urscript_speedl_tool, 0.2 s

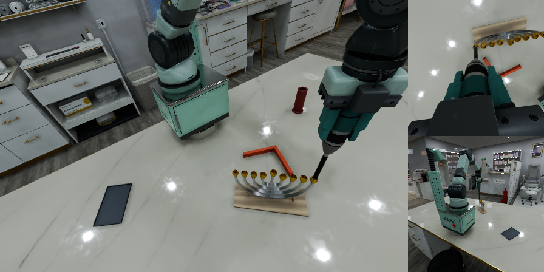R 220 274 264, -1 100 0, -98 -1 21, 37. Camera 1330, -10 68 72, 99 15 0

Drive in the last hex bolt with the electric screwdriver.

speedl(in_tool([0.000, 0.000, 0.014, 0.00, 0.00, 0.00]), a=5)
rq_move(198)
